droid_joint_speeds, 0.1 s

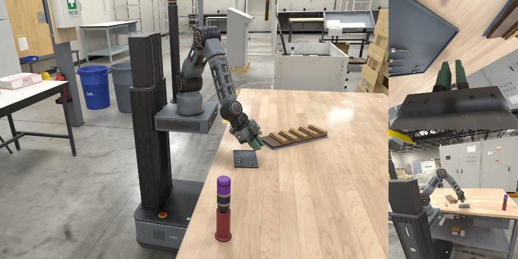R joints 51 35 113 80 29 -90, 438 -327 54, 61 -1 -79, 43 84 33, 13. Torso joints 432. Base. Camera 471 -1516 616, -23 89 -38, 97 24 -3

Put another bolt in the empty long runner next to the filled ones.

[0.45, 0.18, -0.21, -0.23, 0.53, -1.25, 0.86, 0.000, 0.000, 0.000, 0.00]
